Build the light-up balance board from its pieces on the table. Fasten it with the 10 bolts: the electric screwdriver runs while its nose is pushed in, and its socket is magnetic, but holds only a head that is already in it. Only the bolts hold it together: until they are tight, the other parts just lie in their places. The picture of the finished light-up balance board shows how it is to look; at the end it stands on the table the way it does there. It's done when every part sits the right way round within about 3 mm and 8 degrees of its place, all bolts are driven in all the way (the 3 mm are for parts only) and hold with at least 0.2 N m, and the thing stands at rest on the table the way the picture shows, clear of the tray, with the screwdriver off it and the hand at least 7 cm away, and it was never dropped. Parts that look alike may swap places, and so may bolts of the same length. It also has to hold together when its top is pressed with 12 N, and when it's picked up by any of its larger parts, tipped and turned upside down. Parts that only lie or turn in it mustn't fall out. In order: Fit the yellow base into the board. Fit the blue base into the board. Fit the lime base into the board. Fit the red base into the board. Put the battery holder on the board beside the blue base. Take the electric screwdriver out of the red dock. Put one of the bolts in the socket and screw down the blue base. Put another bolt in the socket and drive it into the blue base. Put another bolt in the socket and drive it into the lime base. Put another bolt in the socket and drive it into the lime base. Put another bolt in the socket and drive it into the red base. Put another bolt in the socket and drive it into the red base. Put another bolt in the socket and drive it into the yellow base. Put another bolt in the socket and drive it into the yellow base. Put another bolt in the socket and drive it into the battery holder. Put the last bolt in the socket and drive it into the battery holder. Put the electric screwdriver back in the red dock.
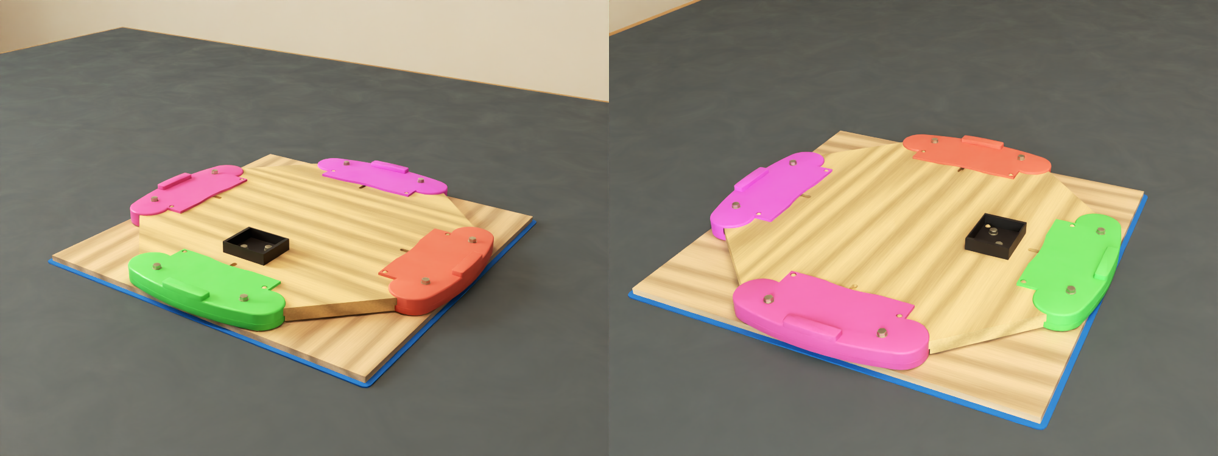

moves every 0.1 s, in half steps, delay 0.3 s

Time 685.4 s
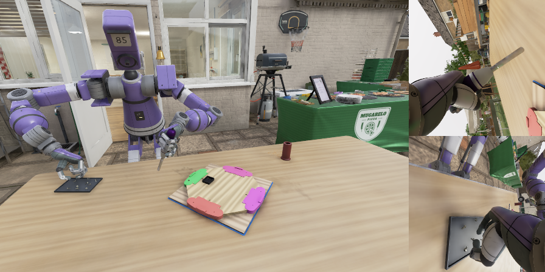C521 R361606414515583446583519553006t517532607i518562608m506543574r490540566e288531471 L466573401539541418579531553000t536437603i520464571m506465570r491469565e510571512

R496498482527562491500 L443518504506512534500
R494500483525560486500 L467508503503508520500i501492486
R492500482522560482500 L486504503
R490500481520562480500
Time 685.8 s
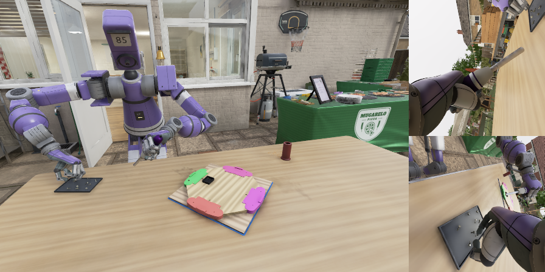C521 R360606410497592461598509515006t517532607i518562608m506543574r490540566e289530469 L449579402515553417570553547000t536437602i520464571m506465570r491469565e503579512

R492500482518562479500e496494505
R492502482518560479500 L500498500502500501500
R493502485517556478500
R492506486515548482500
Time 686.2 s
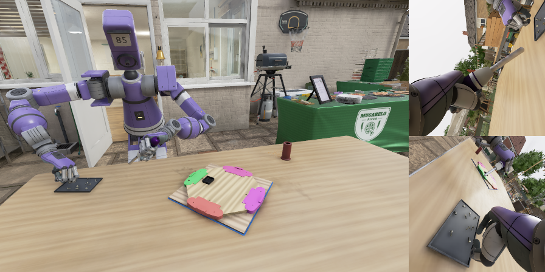C521 R358607407497597477596497472006t517532607i518562608m506543574r490540566e288530470 L447579402512554416569556546000t536437602i520464571m505465570r491469565e502580512

R493510489511538487500
R496512492507524492500 Lr498488489
R499512497504512495500
R498508499501504498500
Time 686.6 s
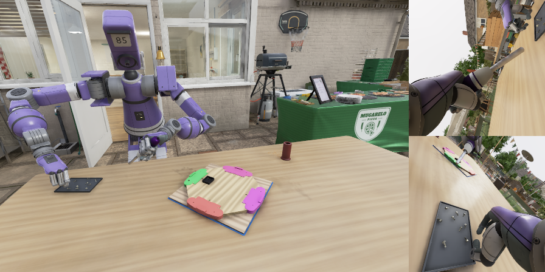C521 R357608404503599488580491441006t517532607i518562608m506543574r490540566e288531470 L447579402512554417569556546000t536437602i520464571m505465570r491469565e502580512

R500504500
hold
hold
Lr499487490
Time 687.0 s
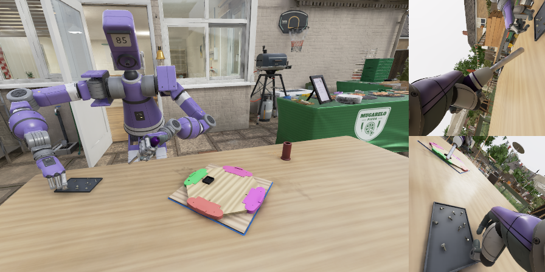C521 R357610404504599490576490436006t517532607i518562608m506543574r490540566e288532470 L447579402512554417569556546000t536437602i520464571m505465570r490469564e502580512

hold
hold
hold
hold
hold
hold
Lr499487490
hold
hold
hold
hold
hold
Li502492485
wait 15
Lr500487489
hold
hold
hold
hold
Lr498487490
hold
hold
hold
hold
Li501492486
hold
hold
hold
hold
hold
hold
hold
Rt500502500i500498500
R500494500500502500500t500502499i500498499
R498488499502504501500t501504498i501497498m500500497r500500497
R494478498507508503500i501497499
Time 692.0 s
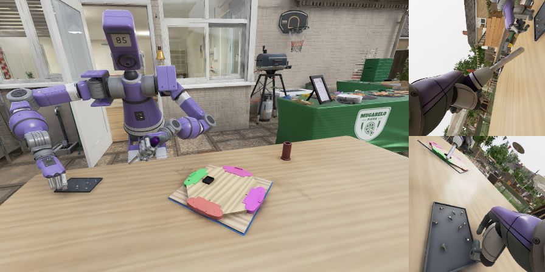C521 R357610404504599489576490436005t517532607i518562608m506543574r490540566e288532470 L447579402512554417569556546000t536437602i520464571m505465570r491469565e502580512

R493472497513514505500i500498499m500500497r500500497
R493474497515516506500t500501500m500500497r500500497
R493482497511514504500t500501500i500499500m500500497r500500497
R494490498507508503500m500500497
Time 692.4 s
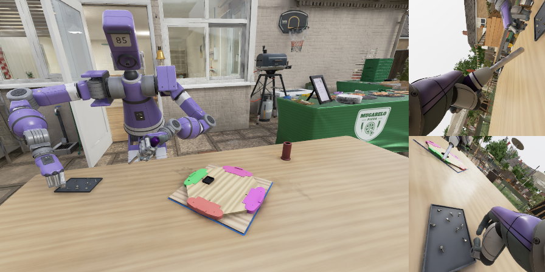C521 R356607404503600492574493433000t518536605i519559607m506543572r490540563e288531471 L447579402512554417569556546000t536437602i520464571m505465570r491469565e502580512

Rt500498501i500501501m500500503r500500503
Rm500500506r500500506
Rr500500505
Rm500500502
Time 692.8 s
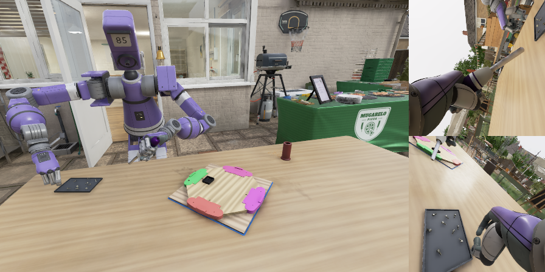C521 R355603404500600500568500427000t518537605i519558607m507543569r490540561e288530470 L447579402512554417569556546000t536437602i520464571m505465570r491469565e502580512

Rm500500501 Lm500489487
hold
hold
Li502492485r499488489
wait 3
Lm500490486
hold
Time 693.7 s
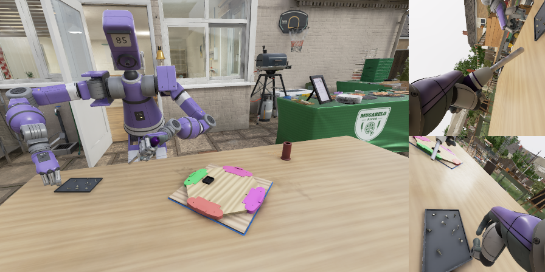C521 R355603404499600500568500427002t518534606i519559607m507543575r490540566e288530470 L447579402512554417569556546000t536437603i520464571m505465570r491469565e502580512

hold
hold
hold
hold
hold
hold
hold
hold
Li501492485r499487490
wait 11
Lm500490485
hold
hold
hold
hold
hold
hold
hold
hold
Lm500490486
hold
hold
hold
hold
hold
Li502492486
hold
hold
hold
hold
hold
hold
hold
R502500501500492500500
R506500502500480500500
R509502505498468499500
R512502507498458499500
R512504507498450499500
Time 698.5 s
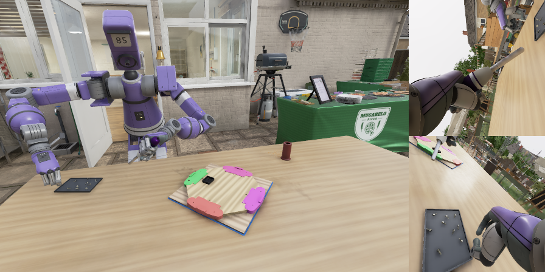C521 R355603404499600500571500429002t518534606i519559607m507543575r490540566e288530469 L447579402512554417569556546000t536437603i520464571m505465570r491469565e502580512

R512504507498448499500e514504480
R514504507499446497500
R517504506499442497500
R519504507497438497500
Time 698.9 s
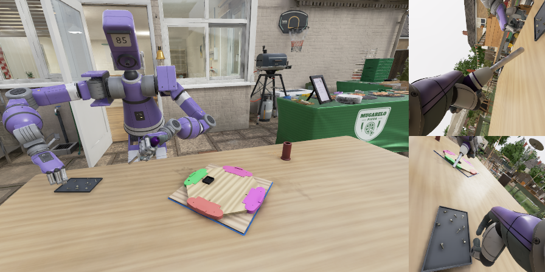C521 R357604405500600499589499454002t518534606i519559607m507543575r490540566e290531467 L447579402512554417569556546000t536437603i520464571m505465570r491469565e502580512

R521504508496436499500
R521504508498432499500e537512458
R521504508499430497500
R519504507499428497500
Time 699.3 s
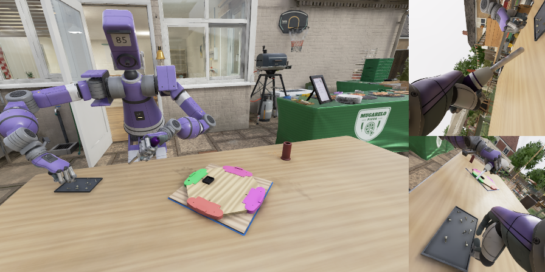C521 R361605406503600498600497494002t518534606i519559607m507543575r490540566e295534461 L447580402512554417569556546000t536437603i520464571m505465570r491469565e502580512

R519506507499430497500e554510454 L500498500
R519506507499432497500 Li501492485r498488489
R519506507499432497500
R517510506501444498500
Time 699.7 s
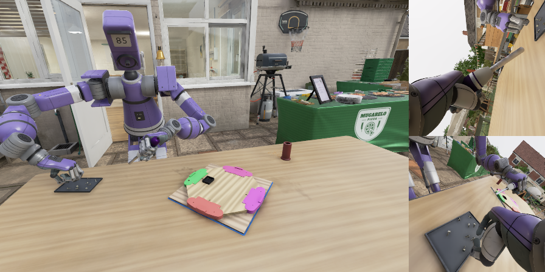C521 R365606408505600499590496543002t518534606i519559607m507543575r490540566e305536451 L447579402512554417569556546000t536437603i520464571m505465570r491469565e502580512

R513516505500456500500
R507516503500476500500
R503512503500490500500
R500508500 Lr499487490
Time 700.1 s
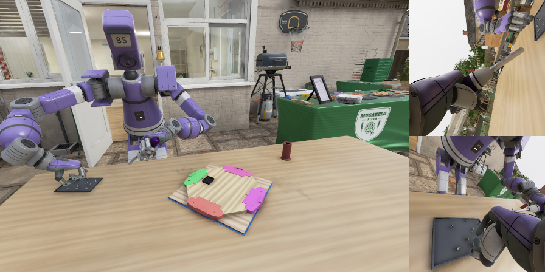C521 R369607410508600502564494577002t518534606i519559607m507543575r490540566e316539444 L447580402512554417569556546000t536437603i520465571m505465570r490469564e502580512

hold
hold
hold
hold
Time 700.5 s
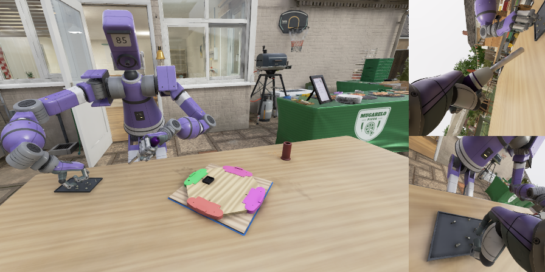C521 R369610410507600502557494582002t518534606i519559607m507543575r490540566e317540443 L447579402512554417569556546000t536437603i520464571m505465570r491469564e502580512

Lr499487490
hold
hold
Li502492486
hold
hold
hold
hold
hold
hold
hold
Li501492486
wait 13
Lr500487490
hold
hold
Li502492486
hold
Lr499488489
hold
Lr498488489
hold
hold
Lr499487490
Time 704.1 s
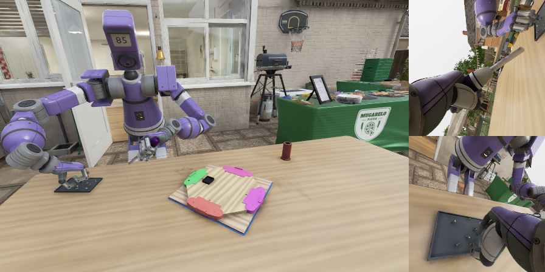C521 R369610410507600502557494582002t518534606i519559607m507543575r490540566e317540443 L447579402512554417569556546000t536437603i520464571m505465570r491469564e502580512

hold
hold
Li501492486
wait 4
R499500502500498500500
R496504505500496500500
R490506509500492500500 Lm501489487
R484508513500490500500
R486510514500490500500e495496502
R489514511500492500500
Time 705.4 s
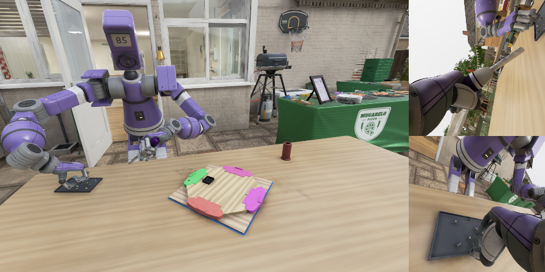C521 R368610411507600502555494583002t518534606i519559607m507543575r490540566e317540444 L447579402512554417569556546000t536437603i520464571m506465570r491469565e502580512

R496512505 Lm500490486
R497510501
hold
R500502500
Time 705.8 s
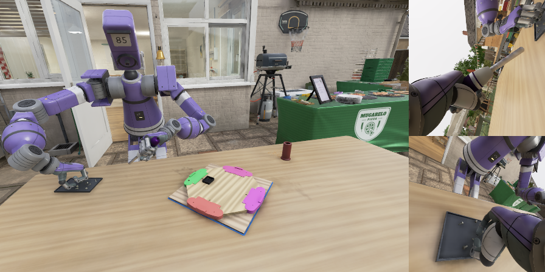C521 R366613413507600503550494586002t518534606i519559607m507543575r490540566e316540444 L447579402512554417569556546000t536437602i520464571m506465570r491469565e502580512

hold
Lm500490486
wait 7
R500502500
R500504500
R500506500
R499506502
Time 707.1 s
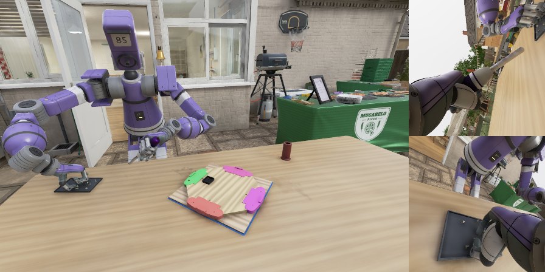C521 R366614413507600503550494586002t518534606i519559607m507543575r490540566e317541444 L447579402512554417569556546000t536437603i520464571m506465570r491469565e502580512

hold
Rt499500501
Lm499490486
Li502492486
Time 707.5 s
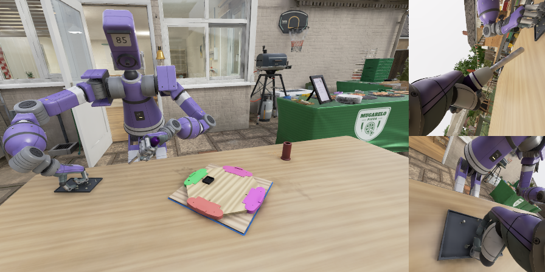C521 R366614413507600502550494586002t518534606i519559607m507543575r490540566e317541444 L447579402512554417569556546000t536437603i520464571m506465570r491469565e502580512

hold
Rt500500501
R500504500e500542513 Lr498488490
Lm500490485
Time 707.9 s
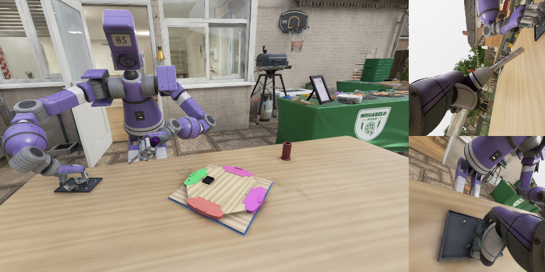C521 R366614413507600502551494586001t517535606i519559607m507543575r490540566e317541444 L447579402512554417569556546000t536437603i520464571m505465570r491469565e502580512

hold
hold
Rt500499501
hold
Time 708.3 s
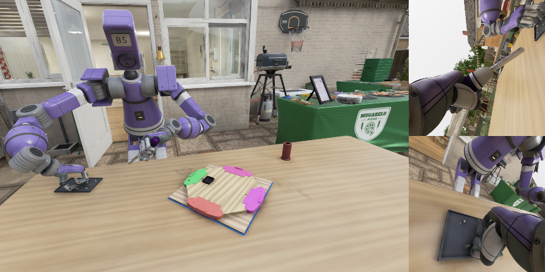C521 R366614413507600502551494586000t517536606i519559607m507543575r490540566e316546446 L447579402512554417569556546000t536437603i520464571m505465570r490469565e502580512

Rt500501501i500498501 Lm501490486
Rt500504500i500496500
Ri500495500 Lr499487490
Ri500495500
Rt501496500i500500501
R500502500t501500499i501498499m500500499r500500499
Rt501501499i501498499m500500497r500500497
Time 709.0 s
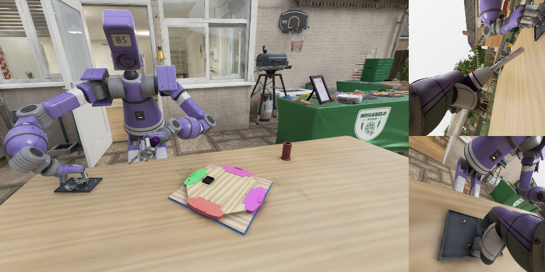C521 R366614413507600503551494586000t517539606i519555607m507543575r490540566e316546446 L447579402512554417569556546000t536437603i520464571m506465570r491469565e502580512

hold
Rm500500497r500500497 Lm500490486
R500500500m500500497r500500497
R500498500m500500497 Li501492486
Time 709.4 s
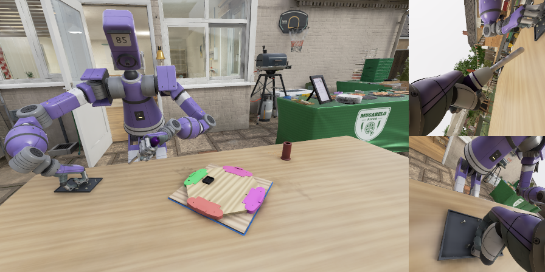C521 R366614413507600503551494586000t518539605i520553607m507543573r490540564e316546446 L447579402512554417569556546000t536437603i520464571m506465570r491469565e502580512

R500494500i500498500m500500497r500501498 Lr499487489
R500492500t500502500m500500497r500501498
Rm500501498
Ri500498499r500501499
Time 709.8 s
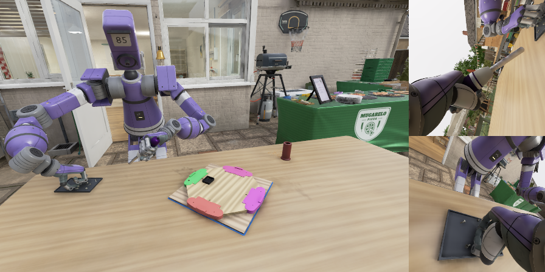C521 R366614413507600503550494586000t518539605i520553607m507543569r490540561e316546446 L447579402512554417569556546000t536437603i520464571m506465570r491469565e502580512

Rt500503499
hold
hold
hold
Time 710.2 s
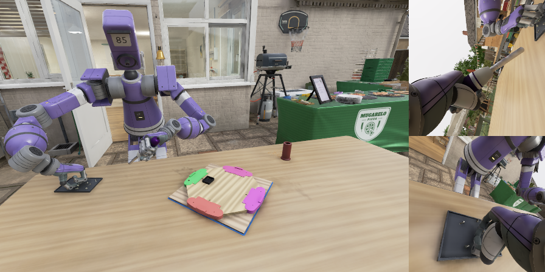C521 R366613413507600503550494586000t518539606i519552608m507544567r490542559e316546446 L447579402512554417569556546000t536437603i520464571m506465570r491469564e502580512

hold
Ri500497498 Lr499487490
hold
hold
Lm499490486
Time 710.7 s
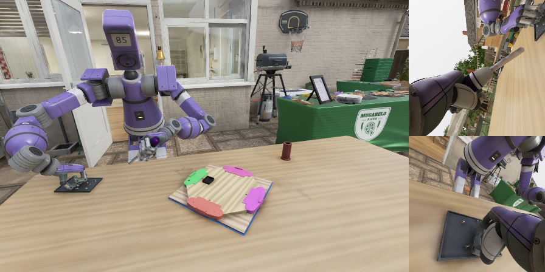C521 R366613413507600503550494586000t518540606i519552608m507544567r490542559e316546446 L447579402512554417569556546000t536437603i520464571m506465570r491469564e502580512

hold
R500498500 L494498500
R499492502496500499500 L482498497m500490486
R497484503489500494500 L462500492
R493480506479498488500 L438502489
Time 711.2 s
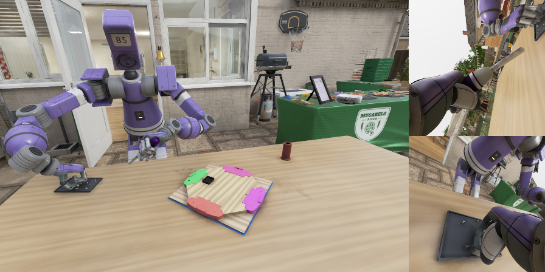C521 R366613413507600503550494586000t518540606i519552608m507544567r490542559e316546446 L447579402512554417569556546000t536437603i520464571m505465570r491469565e502580512

R492482510467498481500 L419502487
R489488513454498474500 L410500483
R488488515447498470500 L409500481502500501500e430524454
R488488515444498468500 L407498480
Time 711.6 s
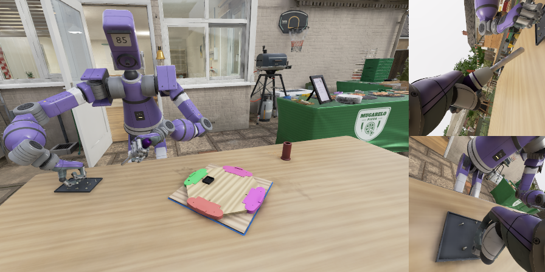C521 R366610413515598488549503587000t518540606i519552608m507544567r490542559e307544451 L435580399512554417569556546000t536437603i520464571m505465570r491469565e492586506

R491490514445498469500 L409498481502502501500
R491492514454496474500 L406500484
R493494508467498481500 L412504489m501490486
R495498502483498489500 L422512496
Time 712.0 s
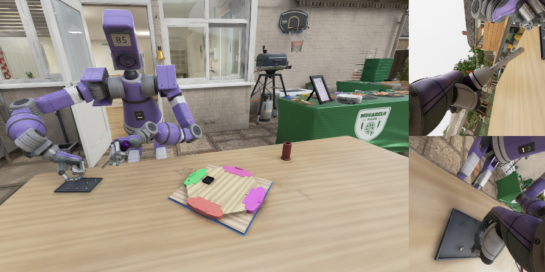C521 R365607415533584457551522583000t518540606i519552608m507544567r490542559e295541463 L419580395512554417569556546000t536437603i520464571m505465570r491469565e481590499

R497500503493500495500 L434520501
L450526507
L464528510
L475520510
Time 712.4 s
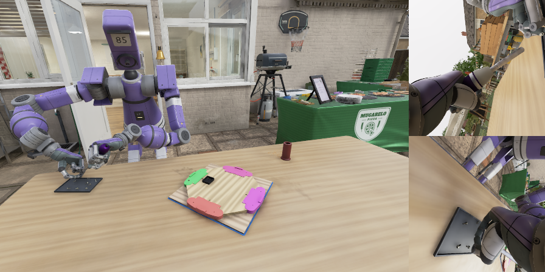C521 R364606415543570442553533579000t518540606i519552608m507544567r490542559e287539474 L400583393511554417570555546000t536437603i520464571m506465570r491469565e462593494

L483512506m500490486
L492506504
Rt500502499 L497504501i502492486
R500498500
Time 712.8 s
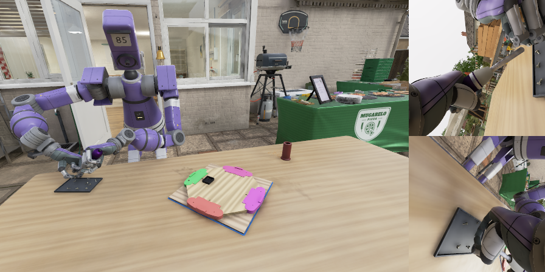C521 R364606416543570442553533578000t518540606i519552608m507544567r490542559e287539474 L394587395511554417570556546000t536437603i520464571m506465570r491469565e456595496

hold
hold
hold
hold
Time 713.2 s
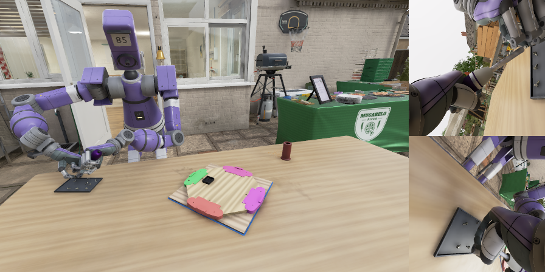C521 R364605415543570442553533578000t518540606i519552608m507544567r490542559e287539474 L393588395511554417570555546000t536437603i520464571m506465570r491469565e455596497

hold
L500500500
hold
hold
R500502500
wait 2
R500498500
